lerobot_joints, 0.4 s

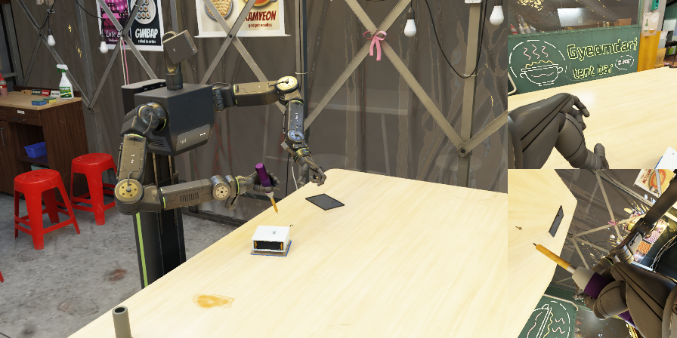R joints 27 46 -52 114 -125 3 106, 528 -55 196, 93 29 -24, -22 93 29, 0, tips 13 37 101, 18 42 104, 5 38 101, -10 40 102, -23 39 90. L joints 99 31 -124 97 25 -29 133, 612 30 185, 15 -57 -81, -99 -9 -12, 31, tips 13 -10 91, 13 -69 91, 5 -37 63, -8 -34 56, -18 -33 50. Torso joints 725. Base. Camera 1445 -1531 837, -54 78 -31, 83 55 -5
{"right_j1.pos": 27.4, "right_j2.pos": 46.4, "right_j3.pos": -52.2, "right_j4.pos": 113.8, "right_j5.pos": -124.8, "right_j6.pos": 2.9, "right_j7.pos": 106.2, "right_grip.pos": 0, "right_thumb_x.pos": 13.1, "right_thumb_y.pos": 37.4, "right_thumb_z.pos": 101.3, "right_index_x.pos": 17.6, "right_index_y.pos": 42.3, "right_index_z.pos": 103.8, "right_middle_x.pos": 4.7, "right_middle_y.pos": 37.5, "right_middle_z.pos": 100.8, "right_ring_x.pos": -10.5, "right_ring_y.pos": 39.8, "right_ring_z.pos": 102.1, "right_little_x.pos": -22.7, "right_little_y.pos": 38.6, "right_little_z.pos": 90.4, "left_j1.pos": 98.9, "left_j2.pos": 30.7, "left_j3.pos": -123.5, "left_j4.pos": 97.3, "left_j5.pos": 24.7, "left_j6.pos": -28.9, "left_j7.pos": 133.2, "left_grip.pos": 38, "left_thumb_x.pos": 12.6, "left_thumb_y.pos": -9.6, "left_thumb_z.pos": 91.1, "left_index_x.pos": 13.1, "left_index_y.pos": -69.0, "left_index_z.pos": 91.1, "left_middle_x.pos": 5.0, "left_middle_y.pos": -36.6, "left_middle_z.pos": 62.6, "left_ring_x.pos": -8.1, "left_ring_y.pos": -34.1, "left_ring_z.pos": 55.7, "left_little_x.pos": -18.3, "left_little_y.pos": -32.5, "left_little_z.pos": 49.7, "t1.pos": 725.4, "forward.pos": 0.0, "left.pos": 0.0, "turn_left.pos": 0.0}

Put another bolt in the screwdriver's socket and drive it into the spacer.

{"right_j1.pos": 24.0, "right_j2.pos": 39.8, "right_j3.pos": -39.2, "right_j4.pos": 120.3, "right_j5.pos": -137.9, "right_j6.pos": 31.0, "right_j7.pos": 110.4, "right_grip.pos": 1, "right_thumb_x.pos": 15.2, "right_thumb_y.pos": 62.2, "right_thumb_z.pos": 88.1, "right_index_x.pos": 15.8, "right_index_y.pos": 19.3, "right_index_z.pos": 90.6, "right_middle_x.pos": 4.1, "right_middle_y.pos": 35.5, "right_middle_z.pos": 99.7, "right_ring_x.pos": -10.5, "right_ring_y.pos": 39.7, "right_ring_z.pos": 102.1, "right_little_x.pos": -23.4, "right_little_y.pos": 38.0, "right_little_z.pos": 90.4, "left_j1.pos": 116.7, "left_j2.pos": 19.0, "left_j3.pos": -124.9, "left_j4.pos": 94.3, "left_j5.pos": 64.1, "left_j6.pos": -43.4, "left_j7.pos": 103.2, "left_grip.pos": 38, "left_thumb_x.pos": 12.7, "left_thumb_y.pos": -9.4, "left_thumb_z.pos": 91.0, "left_index_x.pos": 13.3, "left_index_y.pos": -69.3, "left_index_z.pos": 91.0, "left_middle_x.pos": 4.7, "left_middle_y.pos": -36.7, "left_middle_z.pos": 62.4, "left_ring_x.pos": -8.2, "left_ring_y.pos": -33.3, "left_ring_z.pos": 55.6, "left_little_x.pos": -18.1, "left_little_y.pos": -32.5, "left_little_z.pos": 49.8, "t1.pos": 725.4, "forward.pos": 0.0, "left.pos": 0.0, "turn_left.pos": 0.0}
